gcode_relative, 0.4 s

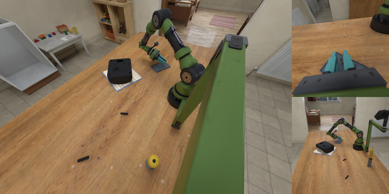R 233 -258 54, -88 -10 -46, -13 99 4, 22. Camera 16 436 537, 29 -51 -81, -87 -49 0

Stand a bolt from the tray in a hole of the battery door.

G91 G1 X-8.9 Y-2.5 Z-15.1 A-1.9 B0.4 C-3.3 S21.6
